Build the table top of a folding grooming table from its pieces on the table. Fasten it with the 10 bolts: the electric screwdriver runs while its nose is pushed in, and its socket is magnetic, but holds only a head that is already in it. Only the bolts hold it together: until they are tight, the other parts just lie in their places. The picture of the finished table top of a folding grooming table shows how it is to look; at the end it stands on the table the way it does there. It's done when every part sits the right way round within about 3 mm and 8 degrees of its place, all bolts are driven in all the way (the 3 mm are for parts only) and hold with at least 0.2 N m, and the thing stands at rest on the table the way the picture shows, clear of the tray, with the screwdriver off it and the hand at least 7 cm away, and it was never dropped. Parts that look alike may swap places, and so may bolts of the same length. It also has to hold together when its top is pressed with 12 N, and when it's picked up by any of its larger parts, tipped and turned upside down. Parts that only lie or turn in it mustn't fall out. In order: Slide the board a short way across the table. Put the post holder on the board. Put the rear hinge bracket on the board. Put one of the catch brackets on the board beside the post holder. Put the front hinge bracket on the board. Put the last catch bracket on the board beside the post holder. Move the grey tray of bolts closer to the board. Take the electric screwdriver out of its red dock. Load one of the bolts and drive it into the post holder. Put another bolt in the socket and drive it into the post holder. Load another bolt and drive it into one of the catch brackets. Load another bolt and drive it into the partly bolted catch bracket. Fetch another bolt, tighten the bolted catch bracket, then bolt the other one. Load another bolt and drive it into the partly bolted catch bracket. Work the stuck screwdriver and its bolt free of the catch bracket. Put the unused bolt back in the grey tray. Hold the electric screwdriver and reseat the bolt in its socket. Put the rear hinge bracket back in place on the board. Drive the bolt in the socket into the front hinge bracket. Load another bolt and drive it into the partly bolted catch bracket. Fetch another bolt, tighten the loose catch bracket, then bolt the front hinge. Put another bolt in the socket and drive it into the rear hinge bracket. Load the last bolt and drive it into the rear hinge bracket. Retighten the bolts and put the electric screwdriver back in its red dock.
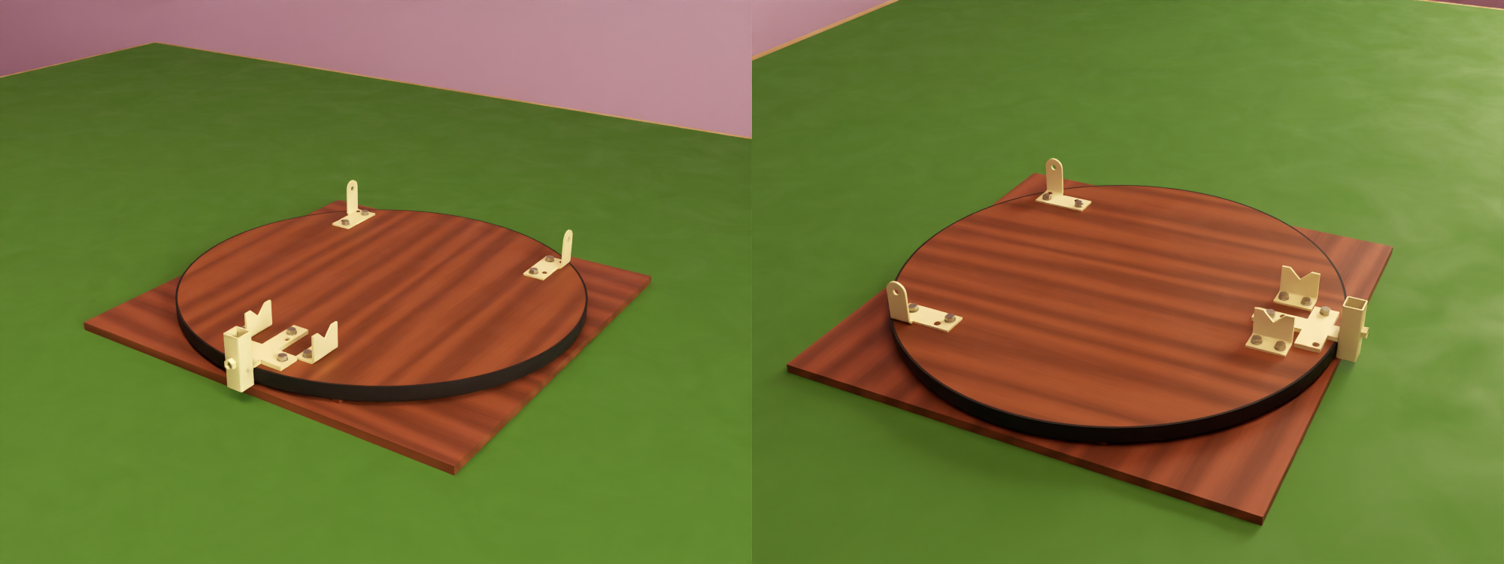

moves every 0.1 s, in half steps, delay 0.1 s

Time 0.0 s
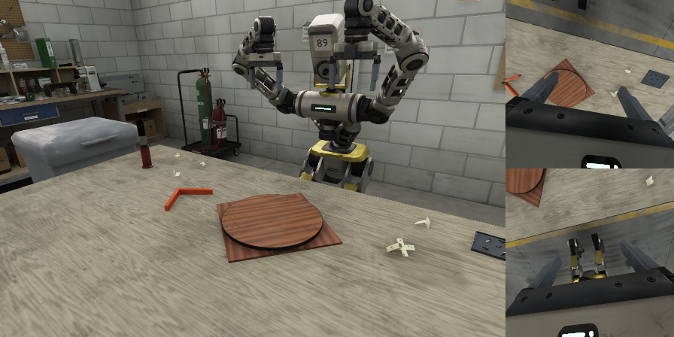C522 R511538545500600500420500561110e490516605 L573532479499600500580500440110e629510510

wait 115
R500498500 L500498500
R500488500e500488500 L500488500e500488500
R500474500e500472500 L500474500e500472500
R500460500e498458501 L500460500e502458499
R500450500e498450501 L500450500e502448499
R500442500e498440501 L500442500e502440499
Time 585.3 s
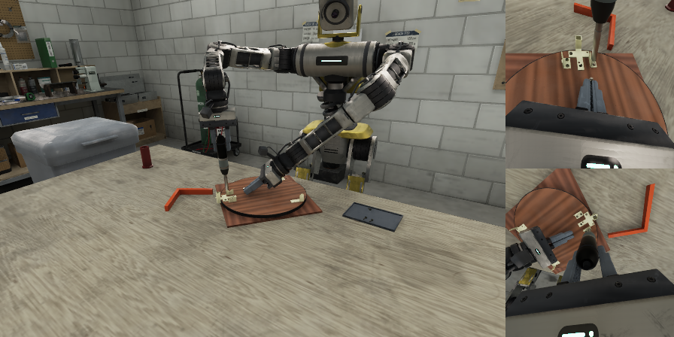C522 R473576481504600504400504505030e468506549 L490614481421561504506502600002e587534472

hold
hold
hold
hold
hold
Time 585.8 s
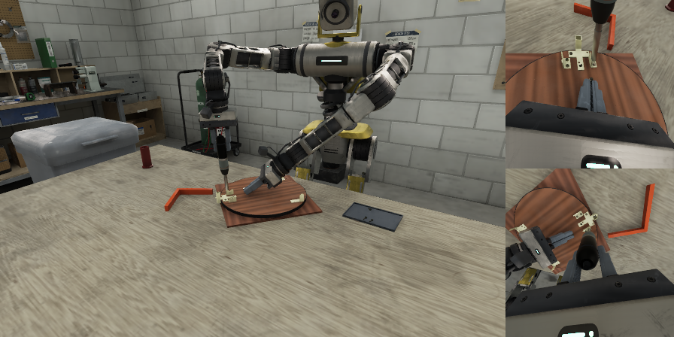C522 R473576482504600504400503505030e468506549 L490614481421561504506502600002e587534472

hold
hold
hold
hold
hold
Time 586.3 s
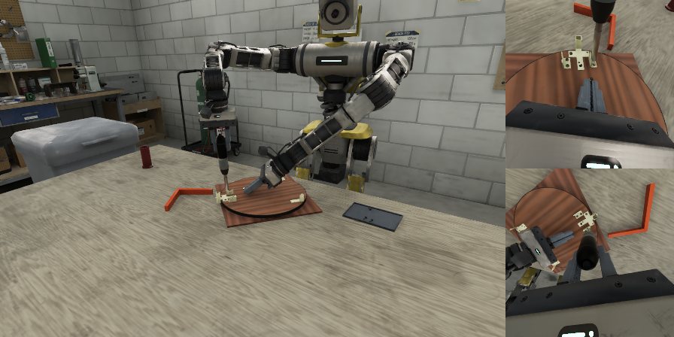C522 R473576481504600505400504505030e468506549 L490614481421561504506502600002e587534472

hold
hold
hold
hold
hold
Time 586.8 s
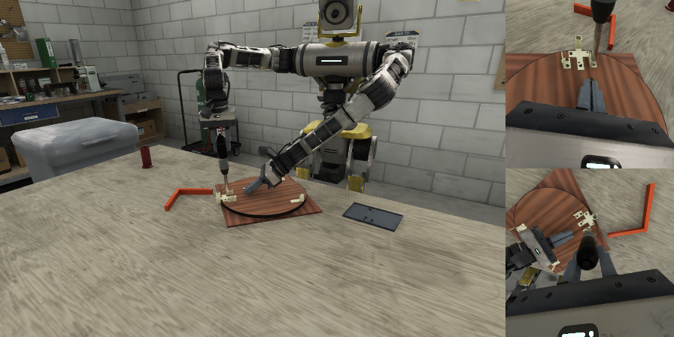C522 R473576482504600505400504505030e468506549 L490614481421561504506502600002e587534472

hold
hold
hold
hold
hold
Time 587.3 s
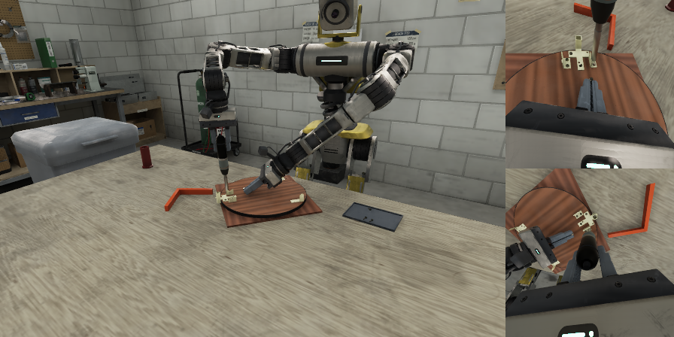C522 R473576482504600504400504505030e468506549 L490614481421561504506502600002e587534472

hold
hold
hold
hold
hold
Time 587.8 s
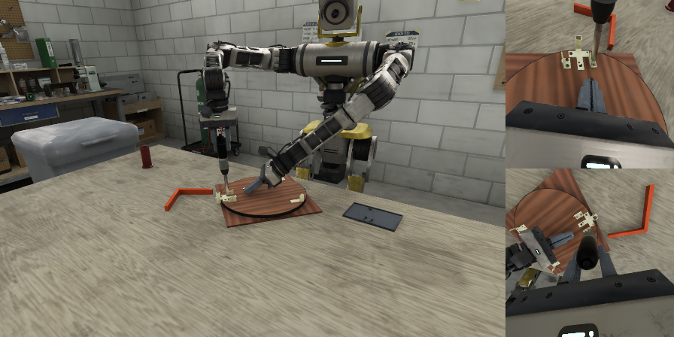C522 R473576482504600503400504505030e467506550 L490614481421561504506502600002e587534472

hold
hold
hold
hold
hold
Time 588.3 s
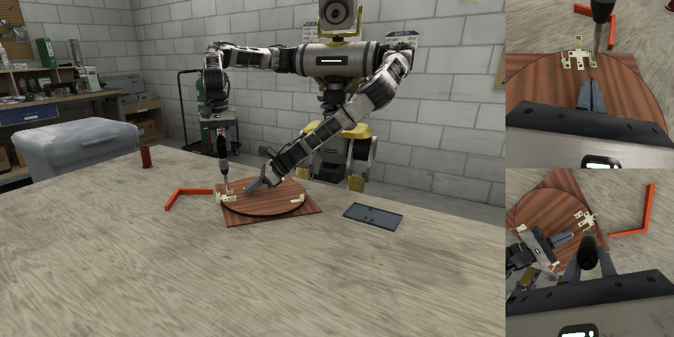C522 R473576481504600504400504505030e468506549 L490614481421561504506502600002e587534472

hold
hold
hold
hold
hold
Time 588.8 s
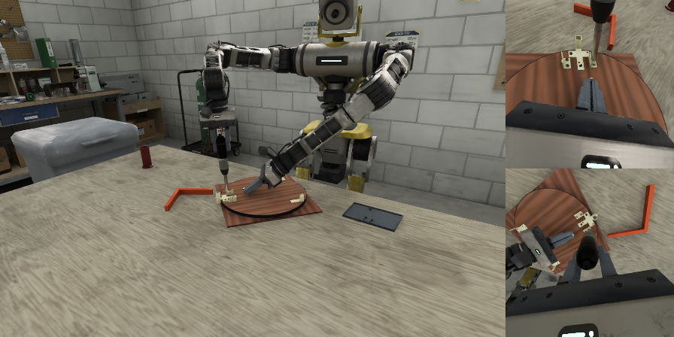C522 R473576481504600504400504505030e468506549 L490614481421561504506502600002e587534472

hold
hold
hold
hold
hold
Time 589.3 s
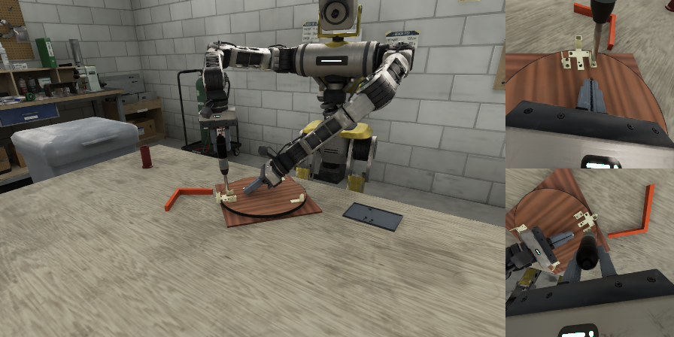C522 R473576481504600504400504505030e468506549 L490614481421561504506502600002e587534472

hold
hold
hold
hold
hold
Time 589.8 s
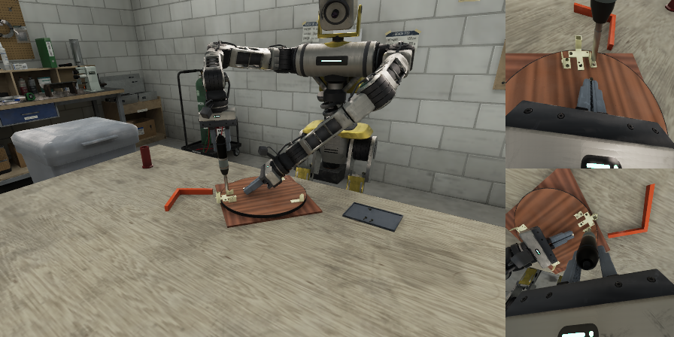C522 R473576481504600504400504505030e468506549 L490614481421561504506502600002e587534472

hold
hold
hold
hold
hold
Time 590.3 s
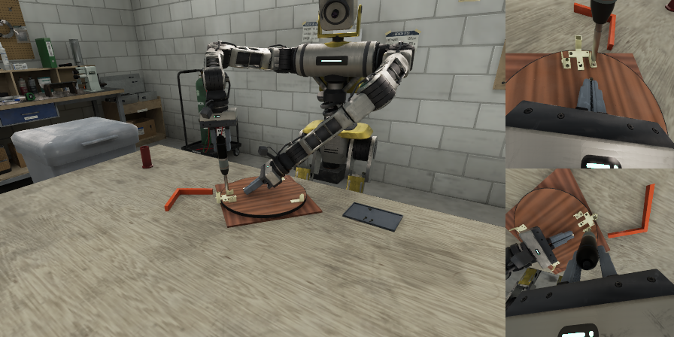C522 R473576481504600504400503505030e467506549 L490614481421561504506502600002e587534472

hold
hold
hold
hold
R498506494494500499509
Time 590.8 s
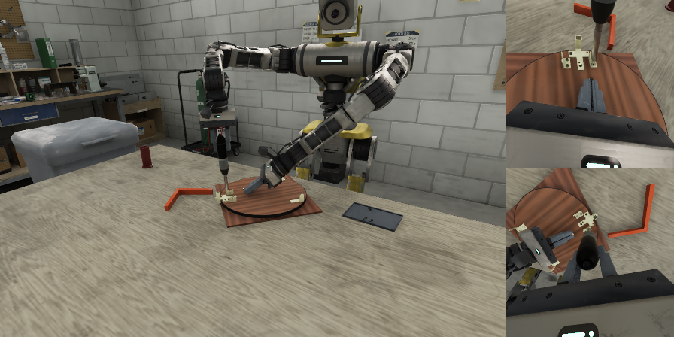C522 R473576481504600504400504505030e468506549 L490614481421561504506502600002e587534472

hold
hold
R498504497502500499500
R498506497502500499509
R496504498502500499500
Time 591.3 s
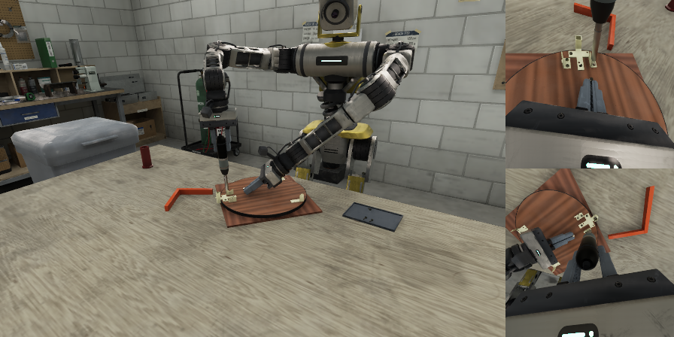C522 R473576481504600502400504505030e467506550 L490614481421561504506502600002e587534472

R496502498
R496504498502500499509
R496502495503500500500
R497504492504500499500
R497506490504500499500
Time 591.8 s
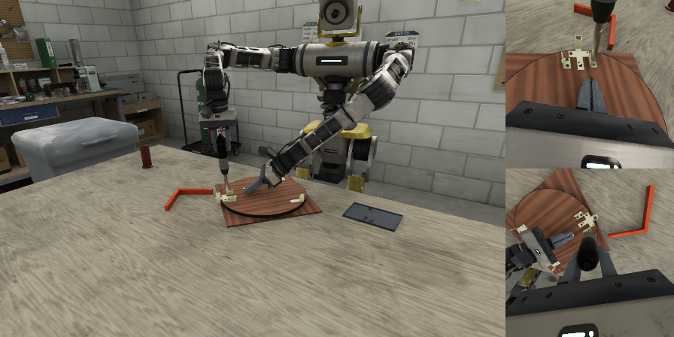C522 R473576481504600504400504505030e468506549 L490614481421561504506502600002e587534472

R498506487504500499500e507516485
R499506486504500499500e507534485
R499508486504500499500e506554488
R495508489504500499500e504562492 Le489512513
R494506495
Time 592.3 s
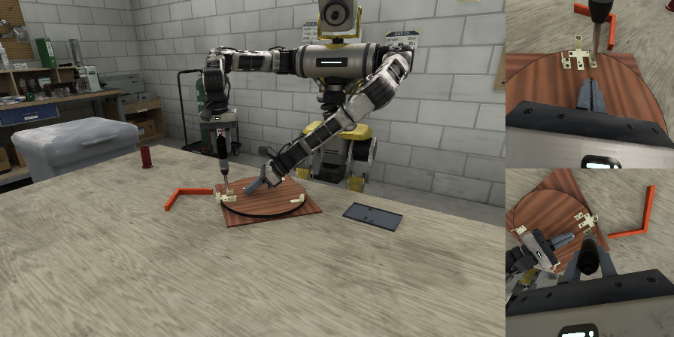C522 R473577479503600508400503505030e470513545 L490614481421561503506502600002e587534471

R495506496502502499500 L509540509
R495504496
R495506496 L509542509
R495504496
hold
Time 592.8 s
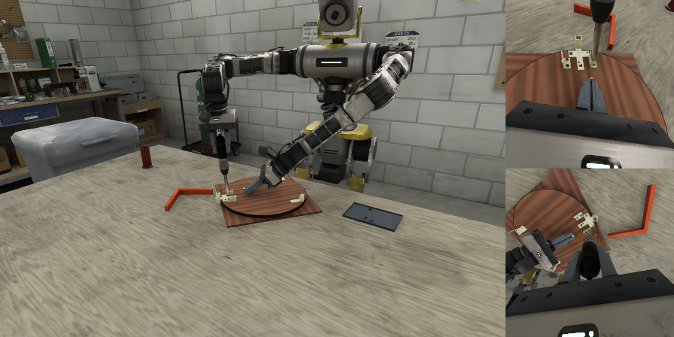C522 R473577478504599510400504506030e470517545 L490614481421562504506502600002e587534472

hold
hold
R496504498501500502490
hold
R495504496
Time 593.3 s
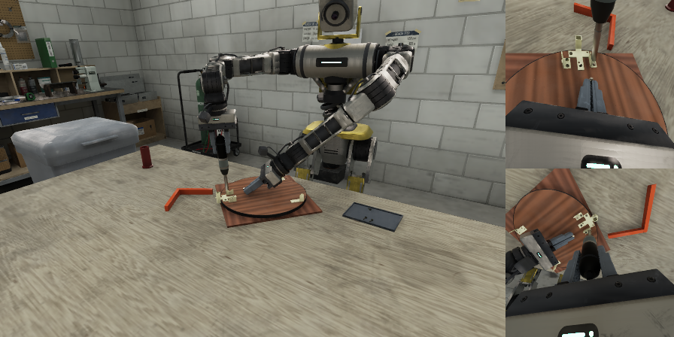C522 R473577478504599510400503506030e470517545 L490614481421561504506502600002e587534472

hold
R495504496498500501500
R495504496
hold
hold
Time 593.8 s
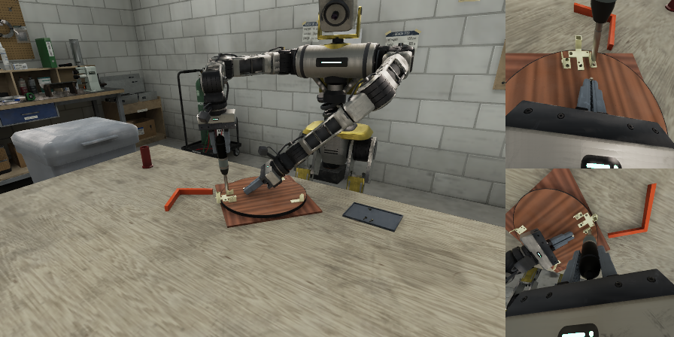C522 R473577479505599510400504506030e470517544 L490614481421561504506502600002e587534472

hold
hold
hold
hold
hold
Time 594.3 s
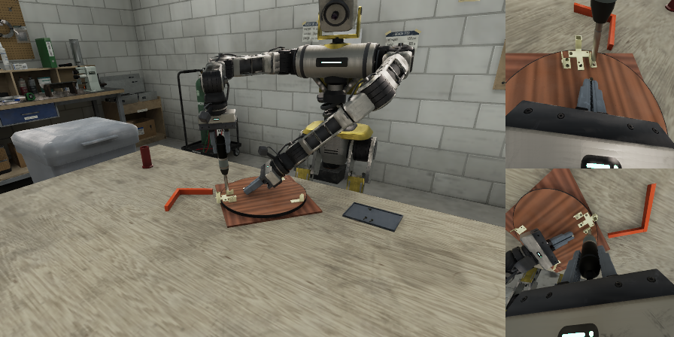C522 R473577479504599510400504506030e470517544 L490614481421561504506502600002e587534472

hold
hold
hold
hold
hold
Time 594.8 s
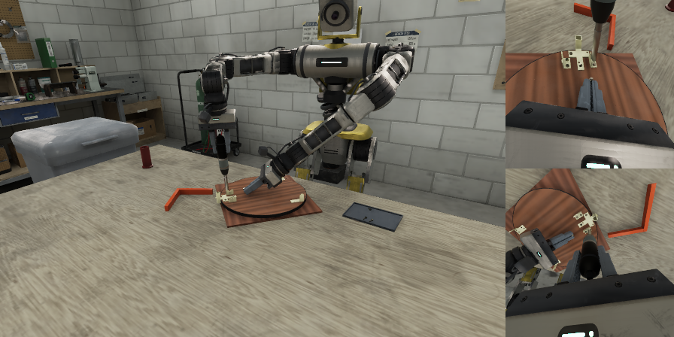C522 R473576479504599511400504506030e470517544 L490614481421561504506502600002e587534472

hold
hold
hold
hold
hold
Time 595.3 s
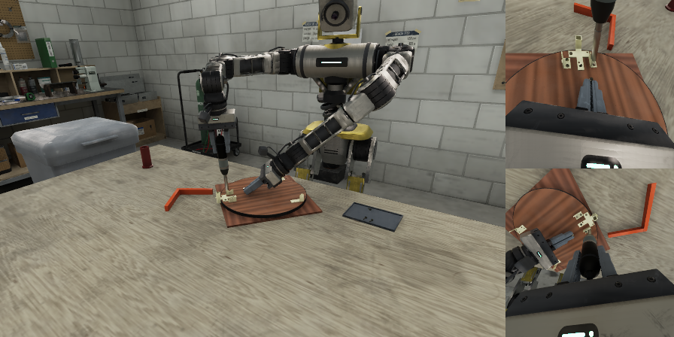C522 R473576479504599511400504506029e470517544 L490614481421561504506502600002e587534472

hold
hold
hold
R496508495
R496506495
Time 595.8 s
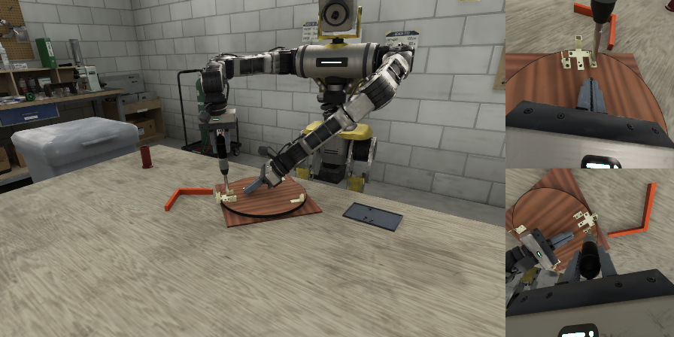C522 R473576479504599511400504506030e470517544 L490614481421561504506502600002e587534472

hold
hold
hold
hold
hold
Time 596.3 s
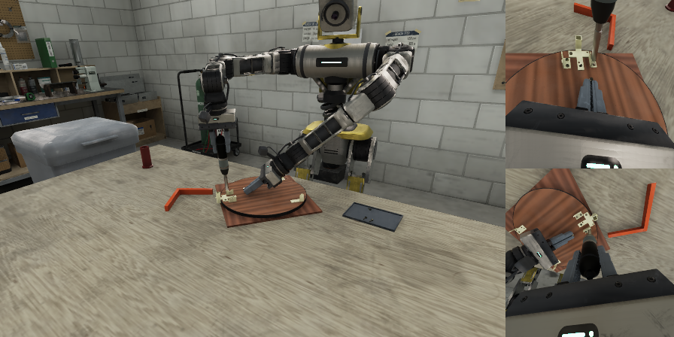C522 R473576479504599511400504506030e470517544 L490614481421561504506502600002e587534472

hold
hold
hold
hold
hold
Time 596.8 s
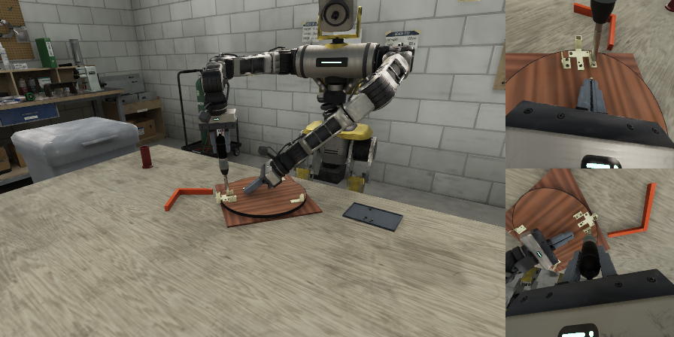C522 R473576479504599511400503506030e470517544 L490614481421561504506502600002e587534472

hold
hold
hold
hold
hold
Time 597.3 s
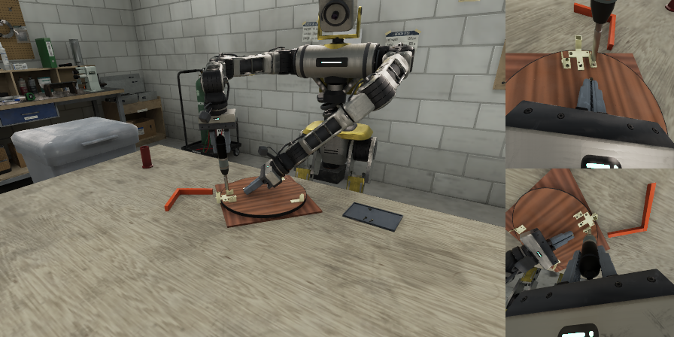C522 R473576479504599511400503506030e470517544 L490614481421561504506502600002e587534472

R494508495
R494506495497500500490
R496506495498500501490
R496506495498500501490
R496506495497500502490
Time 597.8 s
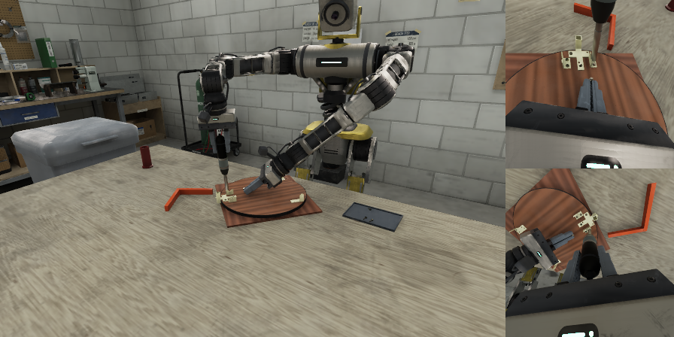C522 R473576479504599511400503506030e470517544 L490614481421561504506502600002e587534472

hold
R494506495
R494508495497500500500
R494506495
hold
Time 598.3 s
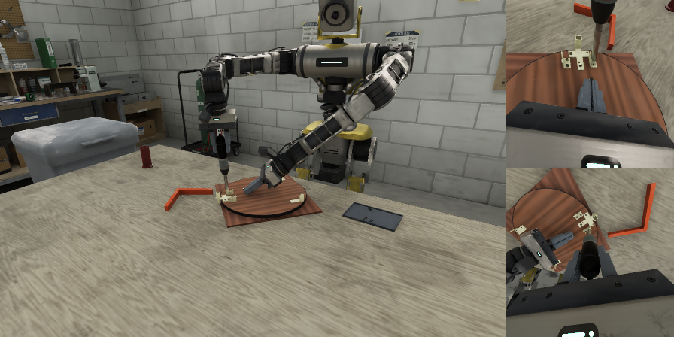C522 R473576479504599511400504506029e470517544 L490614481421561504506502600002e587534472

R495504494
R494500495498500501490e500508500
R495498494498500501490
R495494494498500501490
R495492494
